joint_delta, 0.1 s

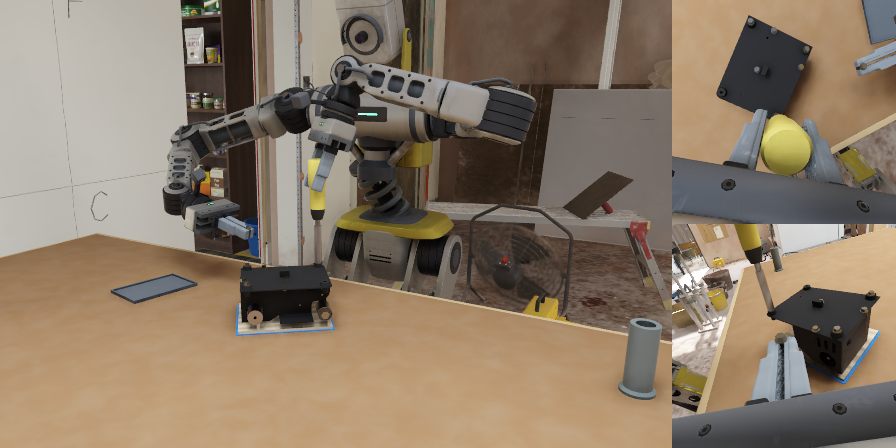R joints 44 68 -71 108 -24 43 -102, 379 -129 127, 9 97 -23, 100 -9 0, 4. L joints 92 32 -75 123 84 -90 51, 374 35 242, 27 -23 -94, -65 -76 0, 34. Torso joints 365. Base. Camera 1280 602 418, -84 -48 -23, -50 87 0

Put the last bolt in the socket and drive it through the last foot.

R500501500501500500500496 L511494511481517490488490 B500500500
